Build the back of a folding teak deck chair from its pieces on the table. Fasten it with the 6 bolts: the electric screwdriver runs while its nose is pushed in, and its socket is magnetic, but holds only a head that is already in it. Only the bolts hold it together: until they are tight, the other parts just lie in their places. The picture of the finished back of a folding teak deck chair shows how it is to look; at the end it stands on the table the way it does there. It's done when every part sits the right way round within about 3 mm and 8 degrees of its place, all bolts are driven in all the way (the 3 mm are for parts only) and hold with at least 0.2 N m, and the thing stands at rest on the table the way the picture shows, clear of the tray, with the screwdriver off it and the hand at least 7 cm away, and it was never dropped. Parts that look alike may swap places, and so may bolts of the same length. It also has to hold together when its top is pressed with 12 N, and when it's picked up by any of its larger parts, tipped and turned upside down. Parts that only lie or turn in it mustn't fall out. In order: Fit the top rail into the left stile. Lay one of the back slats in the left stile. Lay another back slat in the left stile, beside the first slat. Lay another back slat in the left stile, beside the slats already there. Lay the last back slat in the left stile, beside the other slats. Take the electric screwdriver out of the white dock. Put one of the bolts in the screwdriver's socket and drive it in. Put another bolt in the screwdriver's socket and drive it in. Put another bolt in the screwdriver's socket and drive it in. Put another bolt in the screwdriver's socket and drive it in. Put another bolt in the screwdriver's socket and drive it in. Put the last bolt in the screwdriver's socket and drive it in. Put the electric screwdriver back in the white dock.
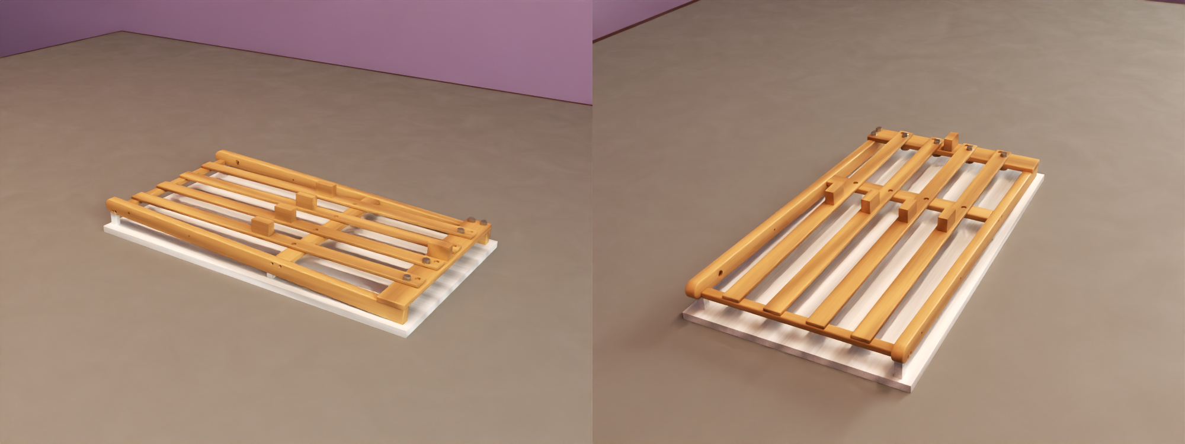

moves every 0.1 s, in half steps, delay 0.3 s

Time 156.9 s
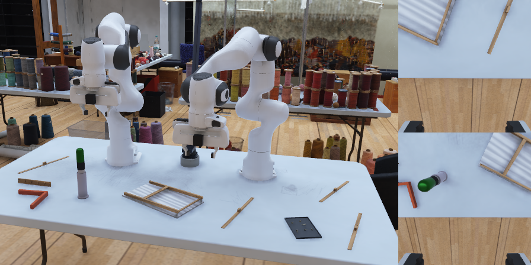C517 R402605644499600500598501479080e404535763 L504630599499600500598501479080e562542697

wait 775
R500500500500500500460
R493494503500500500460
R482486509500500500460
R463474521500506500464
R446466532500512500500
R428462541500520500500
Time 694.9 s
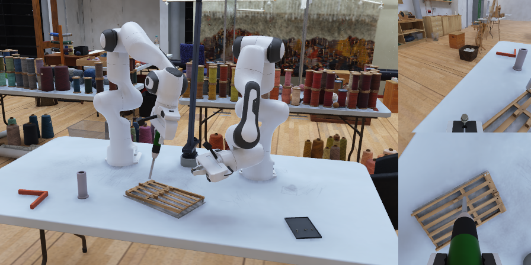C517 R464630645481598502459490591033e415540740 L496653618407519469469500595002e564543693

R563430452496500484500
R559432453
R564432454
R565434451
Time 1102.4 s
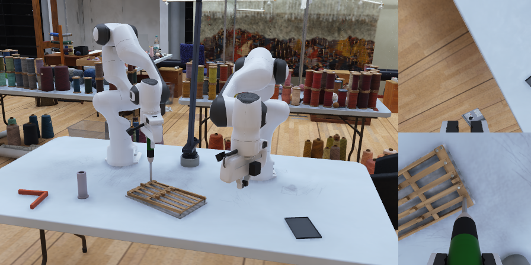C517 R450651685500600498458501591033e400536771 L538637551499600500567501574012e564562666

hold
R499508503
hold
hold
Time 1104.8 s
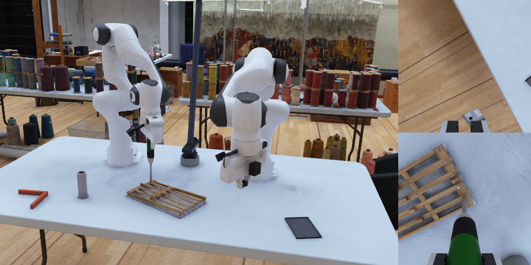C517 R450652685499600499458501591032e400536770 L538637551499600500567501574012e564562666

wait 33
R498504501
R498500501
R500498500
R501498497
R508498488505500502500
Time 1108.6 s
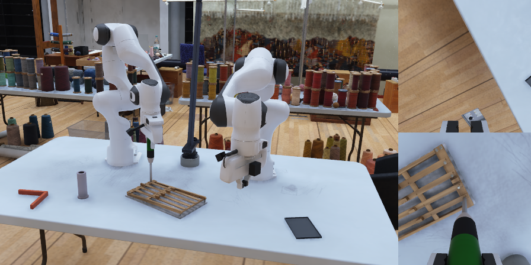C517 R450651685500600499458501591033e400536770 L538637551499600500567501574012e564562666

R515500477511500506500
R519502467517500511500
R521504462520502512500 L500500500
R523506459522502513500
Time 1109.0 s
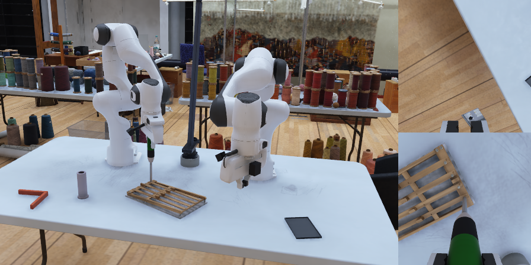C517 R451651684498600503458497591033e401536769 L538637551499600500567501574012e564562666

R523508459522500513500
R523512459522500513500
R523514461522500513500
R520512469517500511500
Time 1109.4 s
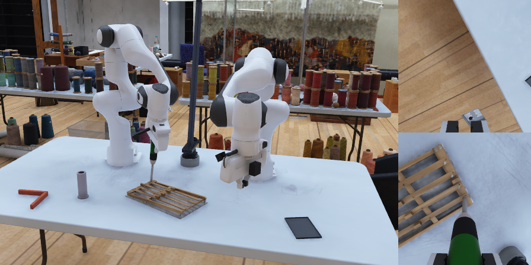C517 R456652676487597519460477589032e409536754 L538637551499600500567501574012e564562666

R515510477512500508500
R508502488506500504500
R503494497 L500500500
R498480501500500500500
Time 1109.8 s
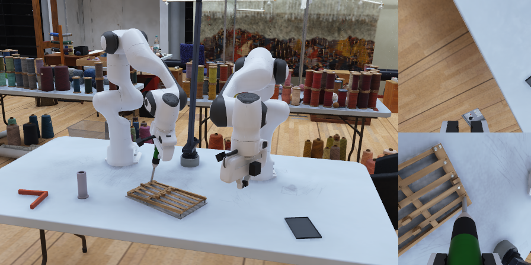C517 R460654669478591535463459583033e417541737 L538637551499600500567501574012e564562666

R494470500
R470458495498504501500
R441450491494508500500
R417448490489516500500 L500500500
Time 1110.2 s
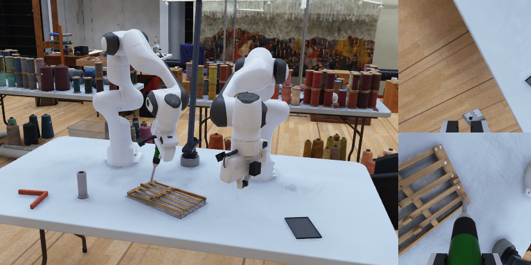C517 R460652668477590537463457583032e418542734 L538637551499600500567501574012e564562666

R408452491483522500500
R403456488480526499500
R402458487480526499500 L500500500
R400460485480526499500
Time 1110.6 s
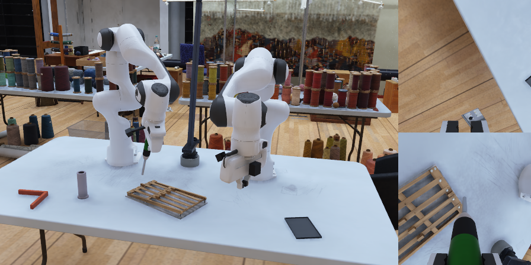C517 R448643666480592532470463588033e412539742 L538638551499600500567501574012e564562666

R402462485480528499500
R400464485480528497500
R401462487481528497500
R399460488481528497500
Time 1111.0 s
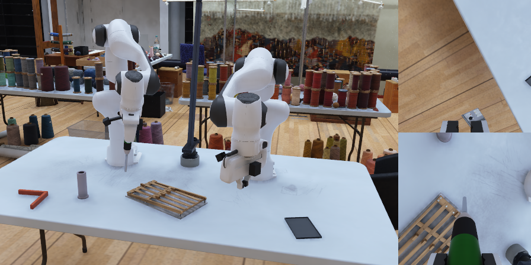C517 R429636664486596523485475596033e404536756 L538638551499600500567501574012e564562666

R399458488483528496500
R399460490483528494500
R401462489483528494500
R406472490487524494500
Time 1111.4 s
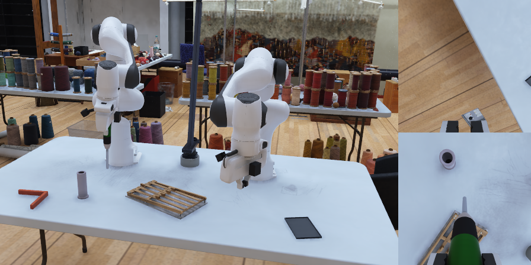C517 R406627661493599510508491599032e399536767 L538638551499600500567501574012e564562666

R414484493491516495500
R442504495495508498500
R473518496
R493518498
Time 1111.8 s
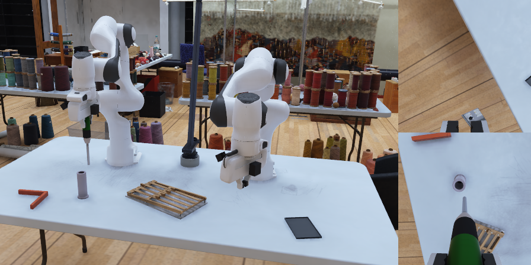C517 R385620658499600501526500597032e397536773 L538638551499600500567501574012e564562666

R498508501
hold
hold
hold
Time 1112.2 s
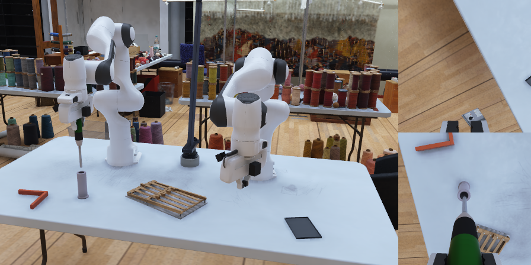C517 R379623658499600499528501596032e396536772 L538638551499600500567501574012e564562666

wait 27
R500504500
R499510498
R499522498
R499532498
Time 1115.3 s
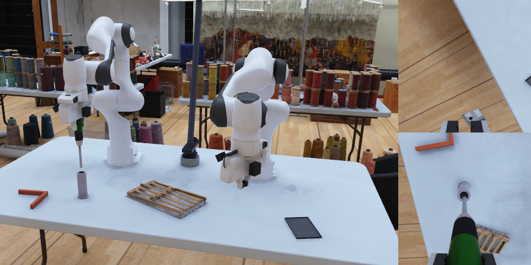C517 R379623658499600499528501596032e396536772 L538638551499600500567501574012e564562666

R498546501
R499556498
R500564500
R503570501
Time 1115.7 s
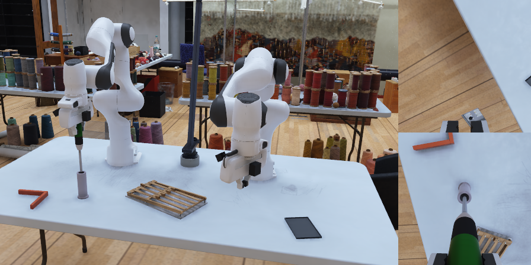C517 R379628658499600499528501596032e396536769 L538638551499600500567501574012e564562666

R501568502
R501562502
R500550500
R500540500
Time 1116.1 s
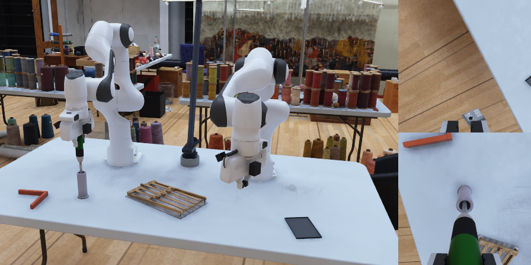C517 R379643658499600499528501596032e396536763 L538638551499600500567501574012e564562666

R500528500
R500518500
R500510500
R500506500
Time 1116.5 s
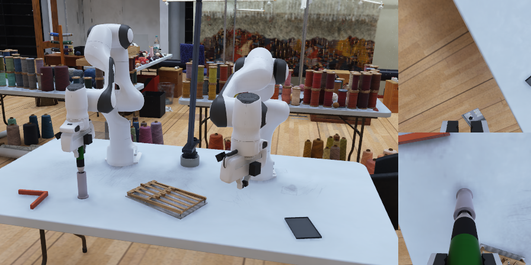C517 R379653657499600499528501596032e396536755 L538638551499600500567501574012e564562666

R500504500
hold
hold
hold
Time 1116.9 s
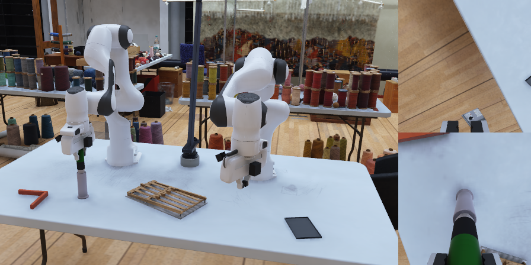C517 R379656657500600499528501596032e397536752 L538638551499600500567501574012e564562666

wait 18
R498502501501500502518
hold
hold
hold
R502498499
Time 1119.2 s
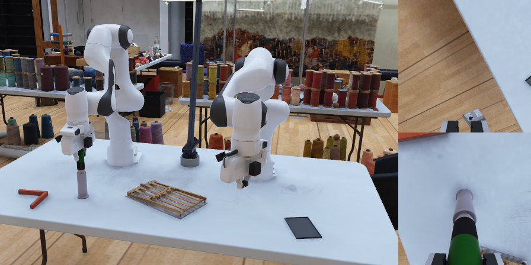C517 R379656657499600499528501596043e397536752 L538638551499600500567501574012e564562666

R500488500
R500470500
R501450497
R499434487
R496426474
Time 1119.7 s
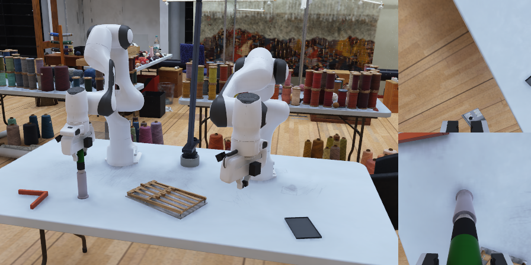C517 R379655658499600499528501596050e397536753 L538638551499600500567501574012e564562666

R492434458
R491460443
R489486444
R491498454
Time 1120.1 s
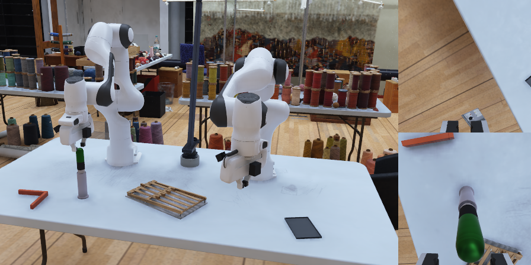C517 R379643655499600499528501596050e396536759 L538638551499600500567501574012e564562666

R493498471
R497500486
hold
hold
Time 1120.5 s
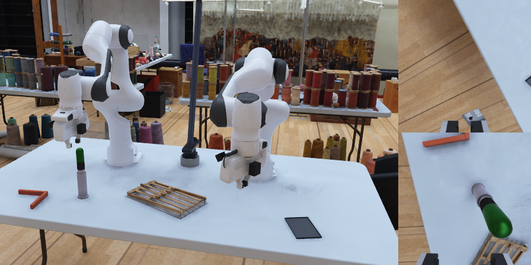C517 R377637645499600499528501596050e397536751 L538638551499600500567501574012e564562666

hold
hold
R500500500
hold
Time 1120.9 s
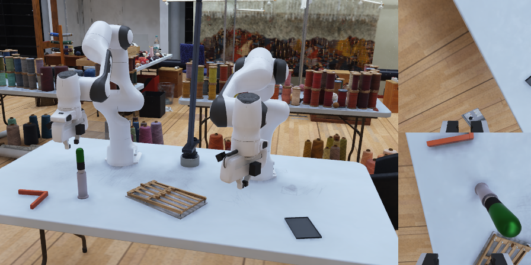C517 R377637643499600499528501596050e397537750 L538638551499600500567501574012e564562666

hold
hold
hold
hold
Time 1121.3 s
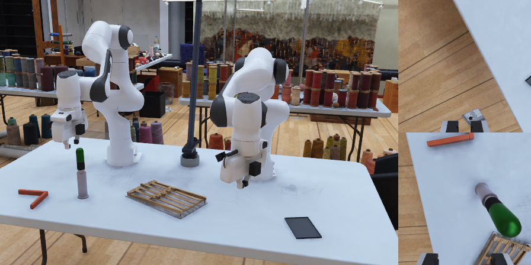C517 R376637643499600499528501596050e397537750 L538638551499600500567501574012e564562666

hold
hold
hold
hold
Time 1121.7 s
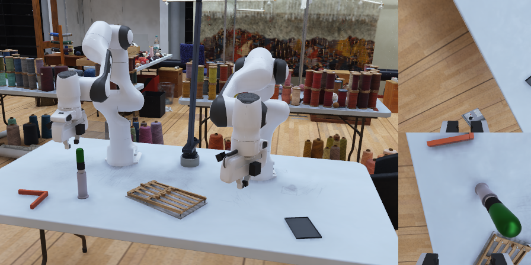C517 R376637643499600499528501596050e397537750 L538638551499600500567501574012e564562666

done
